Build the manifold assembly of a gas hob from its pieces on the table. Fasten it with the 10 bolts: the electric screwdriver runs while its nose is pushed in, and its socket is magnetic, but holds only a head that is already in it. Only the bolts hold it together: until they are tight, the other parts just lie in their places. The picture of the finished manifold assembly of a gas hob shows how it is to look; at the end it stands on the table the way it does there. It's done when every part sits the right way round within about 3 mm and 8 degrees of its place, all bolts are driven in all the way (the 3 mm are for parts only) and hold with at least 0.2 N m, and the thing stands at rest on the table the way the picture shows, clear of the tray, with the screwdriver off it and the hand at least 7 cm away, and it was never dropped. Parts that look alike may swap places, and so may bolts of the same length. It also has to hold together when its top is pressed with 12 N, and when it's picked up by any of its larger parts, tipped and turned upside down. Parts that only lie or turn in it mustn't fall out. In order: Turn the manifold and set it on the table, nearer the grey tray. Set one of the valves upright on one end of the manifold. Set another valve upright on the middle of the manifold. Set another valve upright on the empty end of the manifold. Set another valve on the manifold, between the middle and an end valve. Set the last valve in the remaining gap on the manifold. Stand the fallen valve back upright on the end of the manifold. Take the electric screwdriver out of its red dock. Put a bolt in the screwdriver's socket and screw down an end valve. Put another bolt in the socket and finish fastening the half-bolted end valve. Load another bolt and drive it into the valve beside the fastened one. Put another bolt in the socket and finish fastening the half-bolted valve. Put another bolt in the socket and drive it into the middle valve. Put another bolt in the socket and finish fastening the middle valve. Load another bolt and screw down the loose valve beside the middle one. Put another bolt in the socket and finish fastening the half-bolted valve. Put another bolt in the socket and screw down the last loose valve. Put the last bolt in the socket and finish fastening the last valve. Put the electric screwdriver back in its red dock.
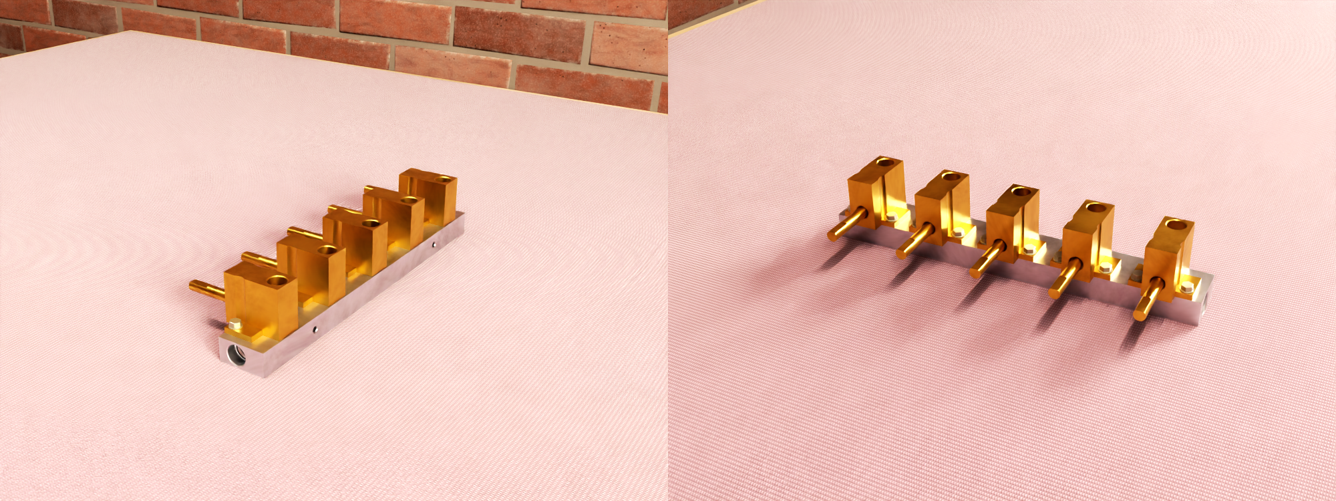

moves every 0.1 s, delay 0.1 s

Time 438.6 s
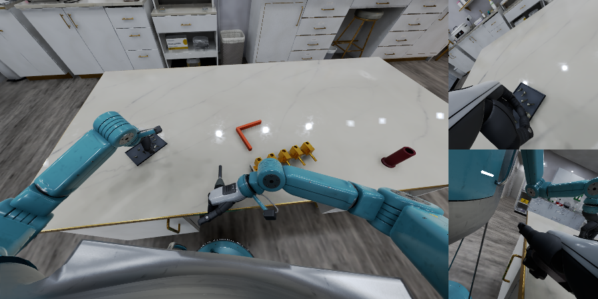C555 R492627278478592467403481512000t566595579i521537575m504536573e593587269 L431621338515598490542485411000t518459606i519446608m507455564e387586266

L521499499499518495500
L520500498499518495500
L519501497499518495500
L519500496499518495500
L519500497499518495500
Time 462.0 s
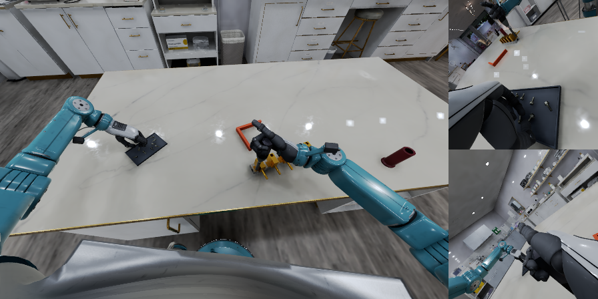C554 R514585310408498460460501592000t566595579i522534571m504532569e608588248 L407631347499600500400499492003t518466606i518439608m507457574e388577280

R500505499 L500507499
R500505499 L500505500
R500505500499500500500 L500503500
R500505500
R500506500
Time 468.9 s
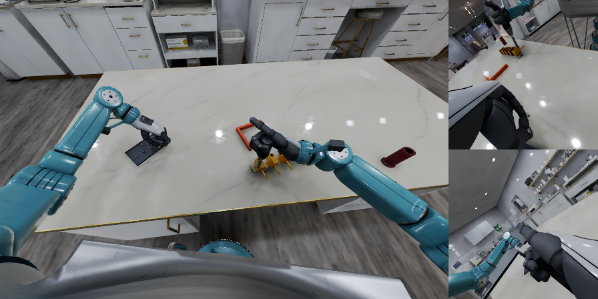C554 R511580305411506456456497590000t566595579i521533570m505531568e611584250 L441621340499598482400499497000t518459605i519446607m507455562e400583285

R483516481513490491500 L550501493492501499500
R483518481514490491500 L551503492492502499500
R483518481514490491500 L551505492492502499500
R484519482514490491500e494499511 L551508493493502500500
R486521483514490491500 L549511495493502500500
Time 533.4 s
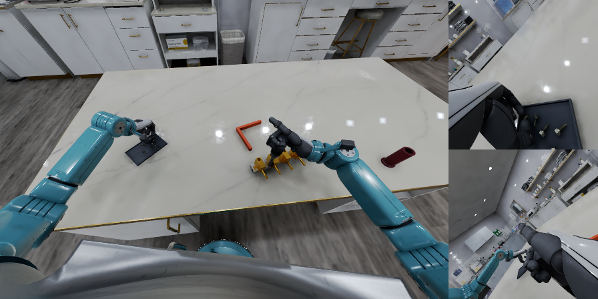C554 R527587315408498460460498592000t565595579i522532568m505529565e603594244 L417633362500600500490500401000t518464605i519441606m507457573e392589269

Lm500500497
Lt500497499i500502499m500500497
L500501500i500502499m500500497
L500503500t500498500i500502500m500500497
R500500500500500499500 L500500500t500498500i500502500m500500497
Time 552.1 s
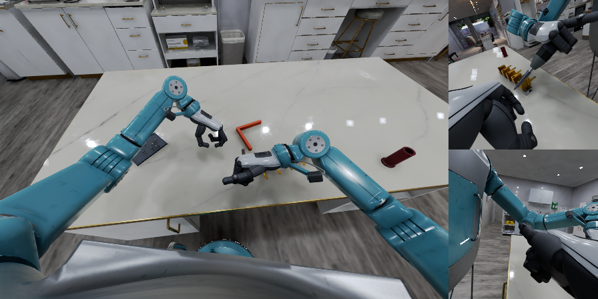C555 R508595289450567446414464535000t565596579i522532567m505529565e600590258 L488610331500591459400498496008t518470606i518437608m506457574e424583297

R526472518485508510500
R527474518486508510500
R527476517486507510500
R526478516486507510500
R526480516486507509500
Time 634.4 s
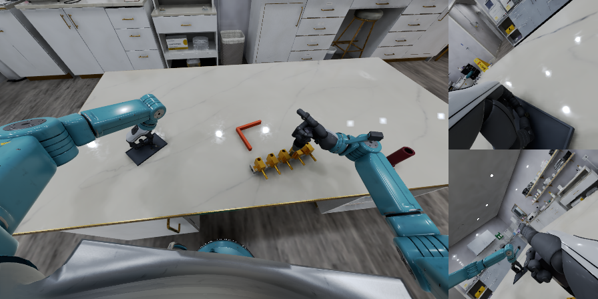C554 R548586322408495460461495592000t564596579i522532566m505529564e603593248 L411634351500600501592500540000t518462605i519447605m507456565e403562302

Lt500497499m500499498
Lt500496499i500503500
hold
hold
Li500504499e512548481
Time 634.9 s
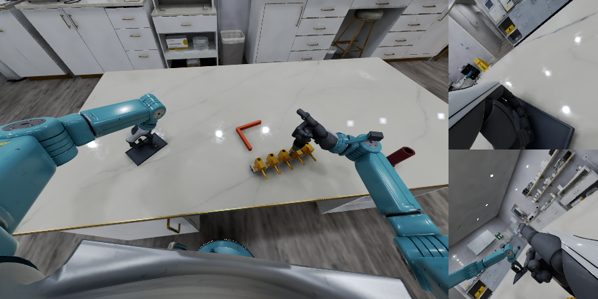C554 R548586322408495460461495592000t564596579i522532566m505529564e603593248 L411634351500600501592500540000t518462605i519447606m507455563e402562302

L501503500t501492496i502507497m500500501
L496503496t501488493i502511493
L496500497
L500497500t501488493i500511493m500500499
L500493499t502490495i501510494
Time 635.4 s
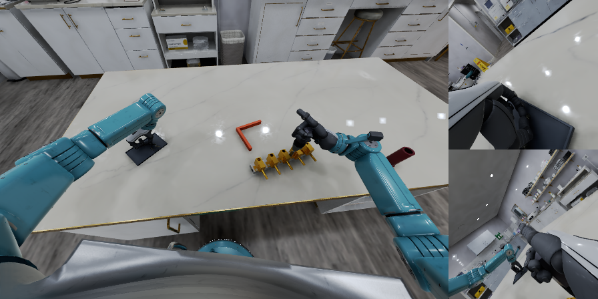C554 R548586322408495460461495592000t564596579i522532566m505529564e603593248 L412634351500600501592499540000t517460604i520448607m507455564e405574297

L500488499t502493497i500508496m500501500e493489503
L500487500t502496498i500505497m500501502e492484505
L500489501t502499500i500502499m500501503
L500493500m500500504e497493503
Lm500500504
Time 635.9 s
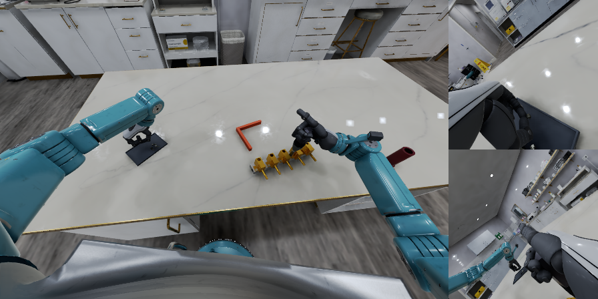C554 R548586322408495460461495592000t564596579i522532566m505529564e603593248 L412628351500600501592499540000t518461606i519448607m507456566e402569298

Lt501496499i501504498
hold
Lt501495498i501505497
Lt501494497i501506496
Li501507496m500500499
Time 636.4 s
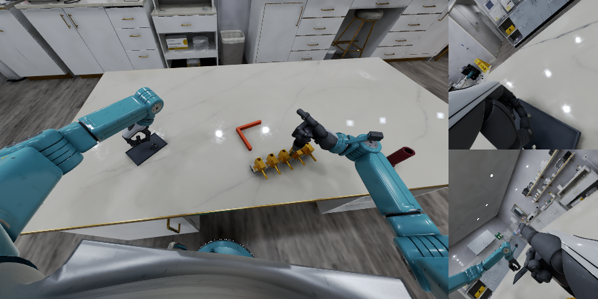C554 R548586322408495460461495592000t564596579i522532566m505529564e603593248 L412628351500600501592499540000t518461606i519448607m507456568e402568298

Lt500493497
Lt501493496i502508495
Lt501492496m500500499
Lt501491495i502509494
Lm500500499
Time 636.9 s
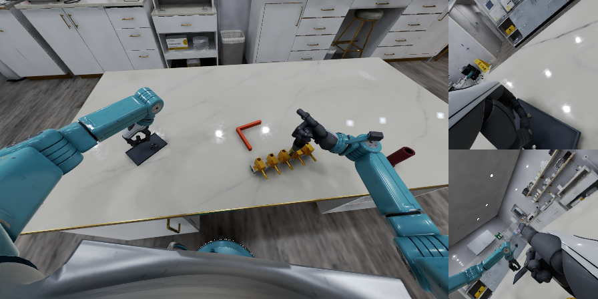C554 R548586322408495460461495592000t564596579i522532566m505529564e603593248 L412628351500600501592499540000t518461606i519448608m507456567e402568298

Li502510493m500500499
Lt501490494m500500498
Lt501489494i502511492
R500503500 L501500501499501500500
R500502500 L502499501499502499500t501488493i502512491
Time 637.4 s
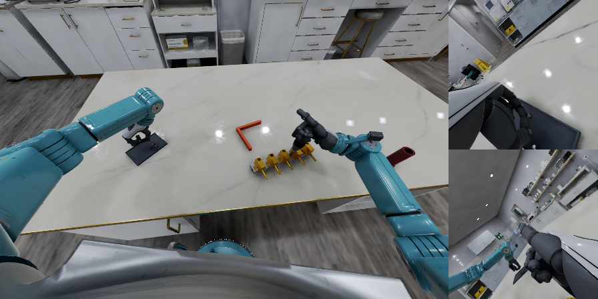C554 R548586322408495460461495592000t564596579i522532566m505529564e603593248 L412628351500600500592500539000t518461606i520448608m507456565e402568298

R500499500499500500500 L504498500498504497500m500499499
R499496500 L506497499496507495500t501487493i502513491
R499490499500500500500 L509496499494511493500t502487492i503513490m500499499
R500481498 L512495498492513491500m500500499e496489503
R498475496503499498500 L512494497492514490500
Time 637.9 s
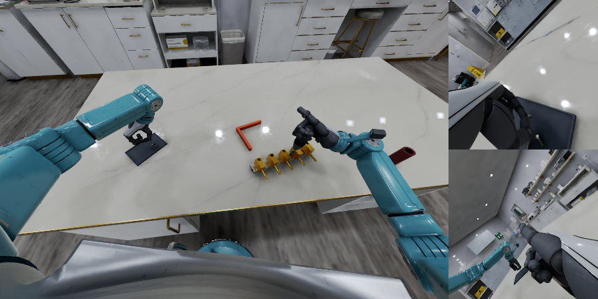C555 R548581322408495460460495592000t564596579i522532566m505529564e604592247 L416626350510599491596493525000t518461606i519448608m507455564e401566298

R493474494505498497500 L512494498491514490500m500500499e497485505
R487477491507495496500 L511495499491514490500
R481482486510493494500 L510495500492513491500t501487492e499486505
R477488482513491493500 L511497499493514490500
R475494480515490492500 L512497499493514490500
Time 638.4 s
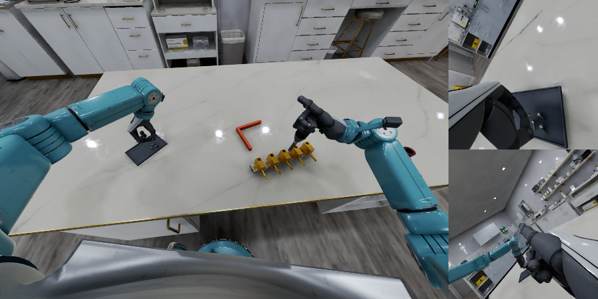C555 R540572315413509452451486586000t564596579i522532566m505529564e606589250 L422623348522594472598478502000t518461606i519448608m507455563e400559301

R474499479515490492500 L513498498493514490500
R474504479515490492500 L514498498494515490500
R474509478515489492500 L514498498494515490500
R474511479515489492500 L514499498494514490500e504496503
R474514480515490492500 L513499498494514489500
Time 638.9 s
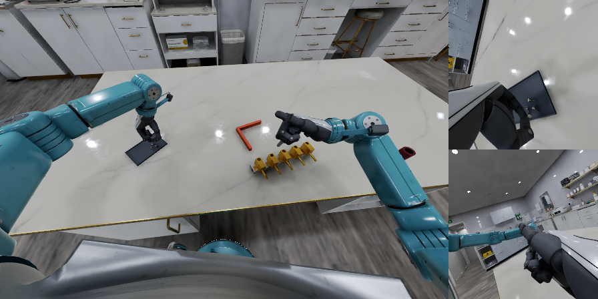C555 R527576304426535442433473569000t564596579i522532566m505529564e603590253 L430622347528584454590460481000t518461606i519448608m507455563e401559302

R473517481515490491500 L513499499495515489500t501487493
R472520481515490491500 L513500499495515490500
R473521481515490492500 L514500499495515490500
R473522478515490492500 L514500498496515490500
R473523476515490492500 L515500498496515489500
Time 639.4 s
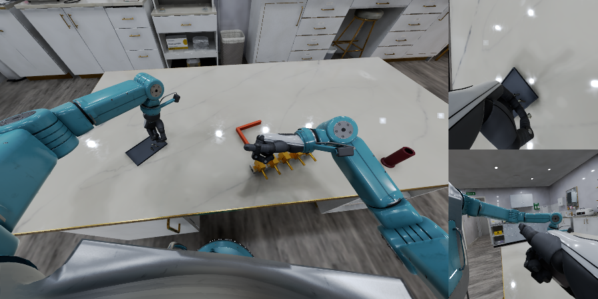C555 R513588294444560442418469547000t564596579i522532566m505529564e598593256 L437622345528574439572442463000t518461606i519448608m507455563e404559303

R473525476515490492500 L514500498496515489500
R473529477515490492500 L513500498496515489500
R474532479515490492500 L513500498497515489500i503514489
R475535482515491492500 L514501498498515490500
R476536484514491493500 L515501497498515490500
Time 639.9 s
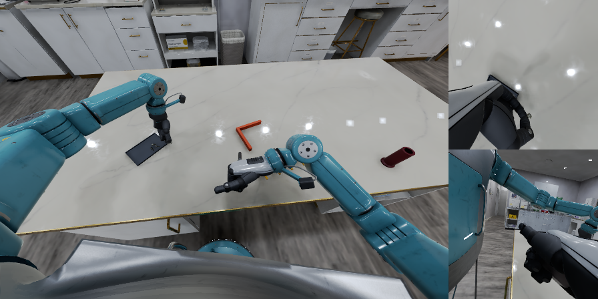C555 R500605283464580452407472523000t564596579i522532566m505529564e590597257 L445621344523565427547427450000t518461606i519448608m507455563e407561305

R477537483513492493500 L515501497498515489500
R481536485511493494500 L515500497498515489500
R485533491509495496500 L515500496498515489500
R491528499507497497500 L515500496499515489500t501488493
R497521504504498498500 L516500496499514488500
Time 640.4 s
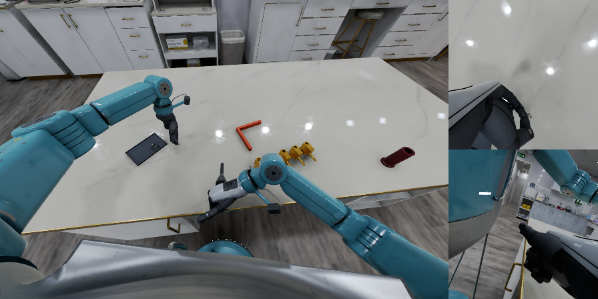C555 R491624277477590463403478508000t564596579i522532566m505529564e583601256 L452621341513558420517419444000t518461606i519448608m507455563e411562305

R500513506 L516500497499514488500
R500507506 L515501497500515489500
R500503505 L515501497501515489500
L515501496501514488500
R500499501502500500500 L515501496501514488500
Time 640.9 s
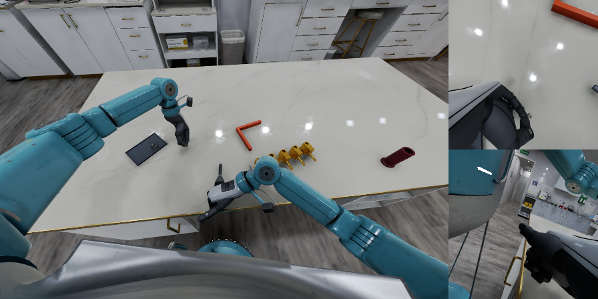C555 R491629280477590463403479507000t564596579i522532566m505529564e582601257 L460622339503557418484419444000t518461606i519448608m507455563e414565306

L515501496501515488500e505502502
L515502496501515488500
L515502497502514489500
L516502497503514488500
L516501497503514488500
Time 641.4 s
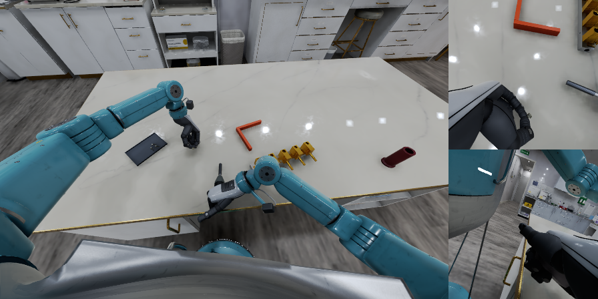C555 R491628280477591464403478507000t564596579i522532566m505529564e582601257 L468622337493559420453427450000t518461606i519448608m507455563e418566306

L516501497503514488500
L516502497503513488500
L515502496504513488500
L515502495504513488500
L516503495505514487500
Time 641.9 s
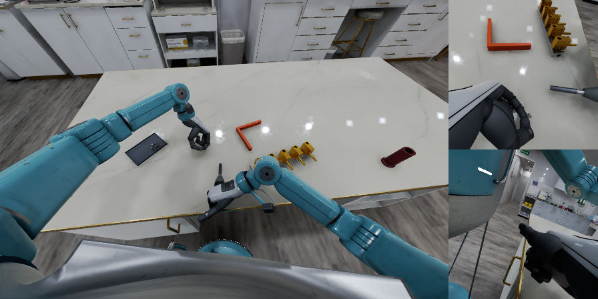C555 R491628280477591464403478507000t564596579i522532566m505529564e582601257 L476623336488566426427443461000t518461606i519448608m507455563e421569306

L516503495505513487500
L515502495506513488500i503514488
L515502495506513488500
L516503495506512487500
L516504495506512487500
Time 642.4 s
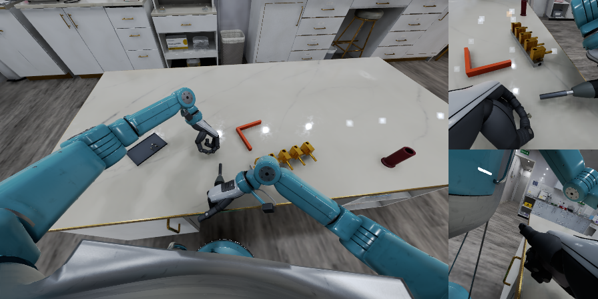C555 R491628280477590464403478507000t564596579i522532566m505529564e582601257 L484625333488576437409466477000t518461606i519448608m507455563e424573305

L515505496507512487500t501488494
L515507496507512488500
L515508495508511488500
L515508494508511488500
L513509495507509489500
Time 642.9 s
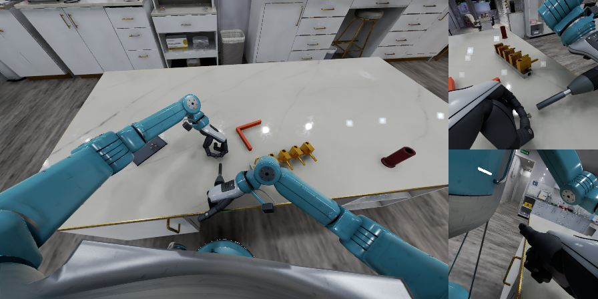C555 R491628280477590464403478507000t564596579i522532566m505529564e582601257 L492629331494586450401490495000t518461606i519448608m507455563e427577302

L510510496505508491500
L507510497503505494500
L504508499502503497500
L502506499
L501504499
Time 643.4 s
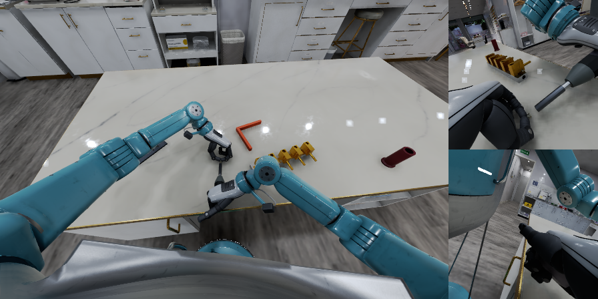C555 R491628280477591464403478507000t564596579i522532566m505529564e582601257 L496634330498589455400499503000t518461606i519448608m507455563e430580301

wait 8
L500501500
hold
hold
hold
hold
hold
Lt500489494
R500500501
R500502502
R501504503502500500500
R501505503503500500500 Li503515487
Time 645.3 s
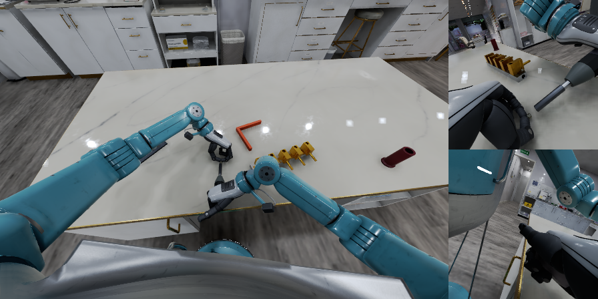C554 R491629280477591464403478507000t564596579i522532566m505529564e582601257 L496634330498589455400499503000t518461606i519448608m507455563e430580301

R501506504503501500500
R501506505
R501505507502500499500
R501503507
R500502506 Lt500489495
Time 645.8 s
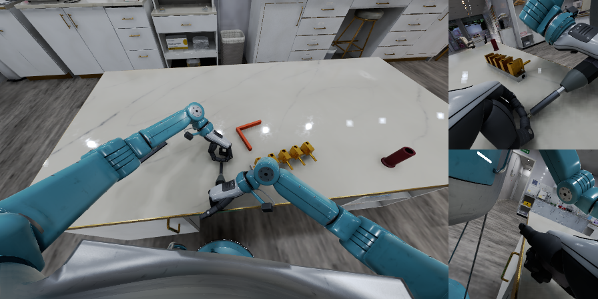C554 R491632283478592467403479507000t564596579i522532566m505529564e582601257 L496634330498589455400499503000t518461606i520448608m507455563e430580301

R501502506 L500500499500500499500
R501502507 Li503515487
R502502507
R502501506 Lt502489495
R501501506
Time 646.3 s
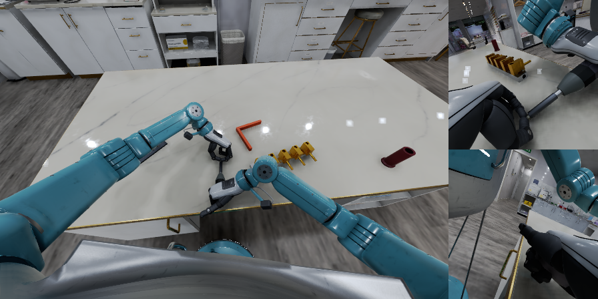C554 R492633285478592468402479506000t564596579i522532566m505529564e581601258 L496634331499589455400500503000t517461606i519448608m507455563e430580301

Lt502490496i503514488
L500502498t502491497i503513489
Lt501492497m500500501
Lt501493498i503512490
hold
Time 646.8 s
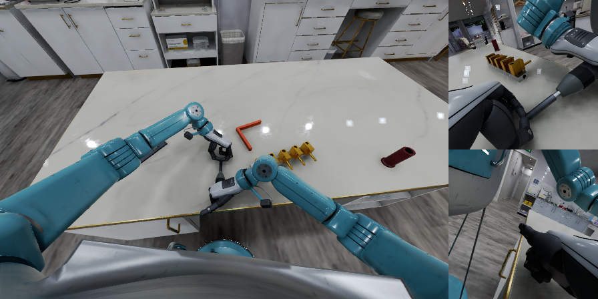C554 R492634285478592468402479506000t564596579i522532566m505529564e581601258 L496634331499589455400500503000t517461606i519448608m507455563e430580301

hold
Lm500501501
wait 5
Lt501494499i503511491
Lt501496499i502508494m500500501
Lt500498500i501505497m500500502
Li501504497m500500503
Lm500500504
L500502497
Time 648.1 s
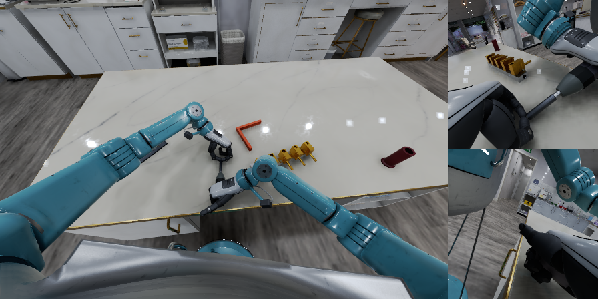C554 R492634285478592468402479506000t564596579i522532566m505529564e581601258 L496634331499589455400500503000t517461606i519447608m507456567e430580301

Li501505497
hold
Lm499500501
hold
hold
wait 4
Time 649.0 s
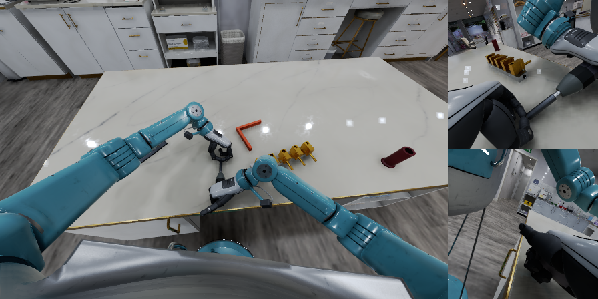C554 R492634285478592468402479506000t564596579i522532566m505529564e581601258 L496634331499589455400500503000t517461606i519447608m506456570e430580301

hold
hold
Lt501498500
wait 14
Lt500499500i500503499
R501499502 Lt500500499i500501500
Lt500501500i500499500
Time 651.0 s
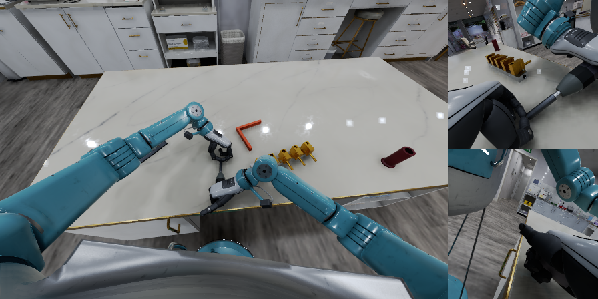C554 R492633285478592468402479506000t564596579i522532566m505529564e581601258 L496634331499589455400500503000t517461606i519447608m506456570e430580301

R501499502 Lt500502500i500498500
R500499502 Lt500503500i500497500
Lt500504501i499496500
R500499502 Lt500510502i498490500m500500502
R501498502 L500500499t500511503i498489501
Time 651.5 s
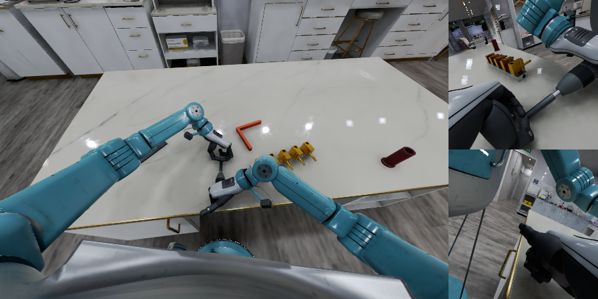C554 R492633285478592468402479506000t564596579i522532565m505529564e581601258 L496634331499589455400500503000t518465605i518442607m506456570e430580301

R501497500 L500497499t500511503i499490501m500500502
R500495495 L498492500t500508501i500498500m500500502
R500491491 L495483499501499501500t500503500i500502500m500500502
R502487489500500501500 L492475498501498501500t500496499
R505483492499502501500 L485472498501496501500t500494499m500500501
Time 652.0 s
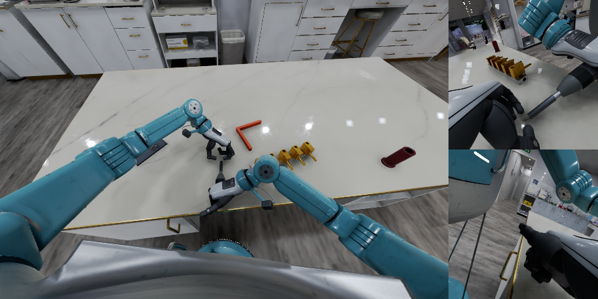C555 R492630282477592467403478507000t564596579i522532565m505529564e583601257 L494627330498590456400499502013t518474607i518436608m506456573e425579301

R509478497496504502500 L479472497502495501500
R515471504494506504500 L478477496502496501500
R521464510491508506500 L483485496501497501500
R526461515489510507500 L491492497
R528461518488511507500 L496497498500499500500
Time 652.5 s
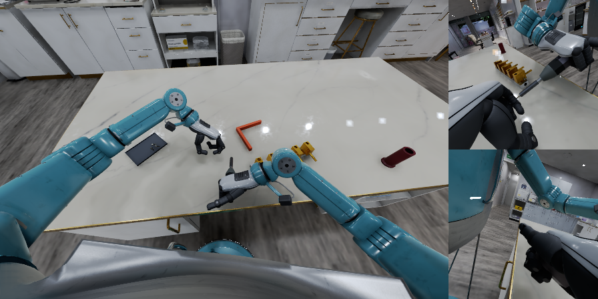C554 R500614285465584459407472522000t564596579i522532565m505529564e591597255 L485617329500591459400497495008t518470606i518436608m506457574e412576299

R529463519488511508500
R528465519488511508500
R527468519488511507500
R527470518488511507500
R528471518488511508500
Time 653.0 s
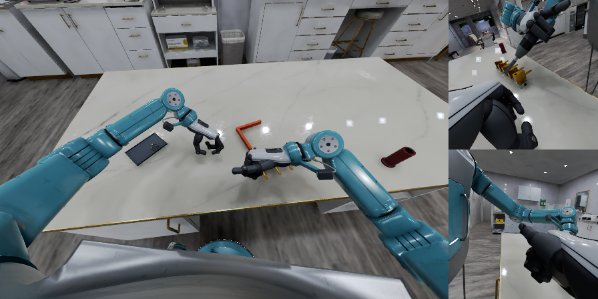C555 R514595294445567451418468548000t564596579i522532565m505529564e601592252 L485617328500591459400497494008t518470606i518436608m506457574e412576298

R529473518488511508500
R529475518488511507500
R528477518488511507500
R527478518488511507500
R527479518488511507500
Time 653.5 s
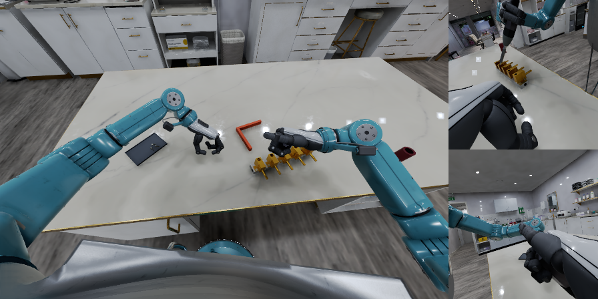C555 R529581303426546451435471570000t564596579i522532565m505529564e607589249 L485617328500591459400497495008t518470606i518436608m506457574e412576298

R527481517488511507500
R527483515488511508500
R526486514489511507500e511492490
R523488513490510506500
R518491510492507504500
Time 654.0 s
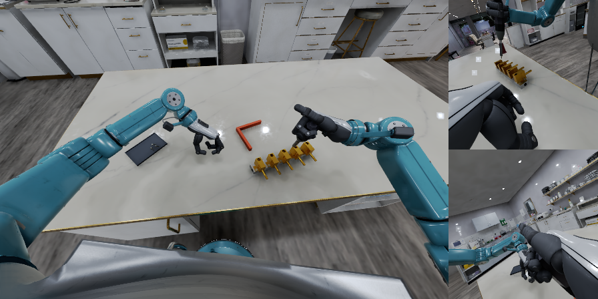C554 R542572312412525459454480587000t564596579i522532565m505529564e612585244 L485617328500591459400497494008t518470606i518436608m506457574e412576298

R512493506495505503500 L500500500
R506496503
hold
R500499500500500499500
hold
hold
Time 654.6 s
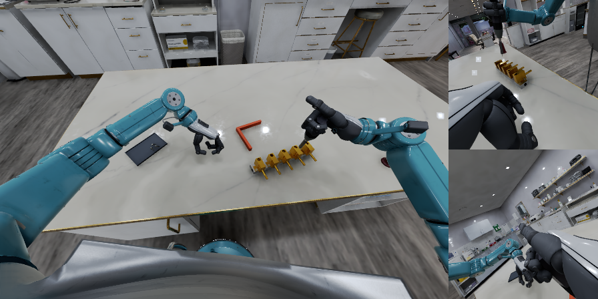C555 R545570314410520462459483590000t564596579i522532565m505529564e613585243 L485617328500591459400497495008t518470606i518436608m506457574e412576298

hold
hold
B502505495
B506517482
B510530468
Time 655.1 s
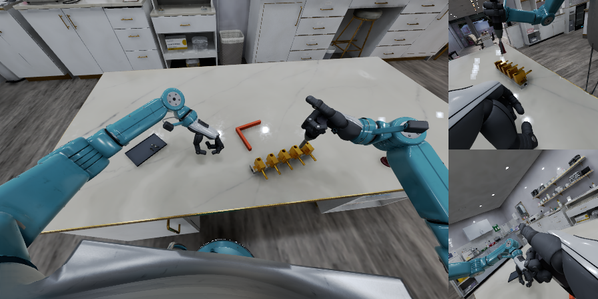C554 R545570314410520462459483589000t564596579i522532565m505529564e612585243 L485617329500591459400497495008t518470606i518436608m506457574e411576299

B511535462
B509529469
B505514485
hold
hold
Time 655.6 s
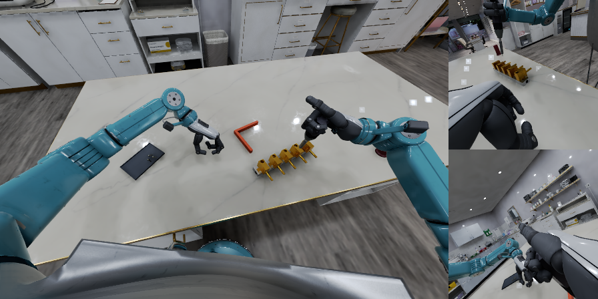C555 R545570314410520462459484590000t564596579i522532565m505529564e613585243 L485617328500591459400497495008t518470606i518436608m506457574e412576298

hold
hold
hold
hold
hold
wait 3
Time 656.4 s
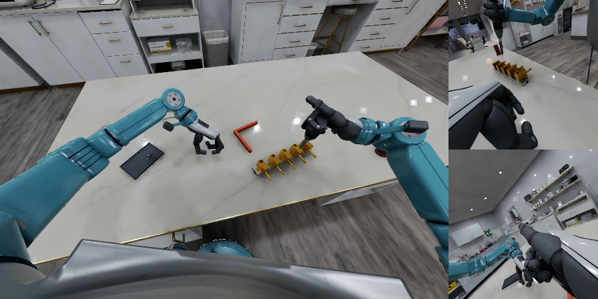C555 R545570314410520462459483590000t564596579i522532565m505529564e613585243 L485617328500591459400497495008t518470606i518436608m506457574e412576298

hold
hold
hold
hold
hold
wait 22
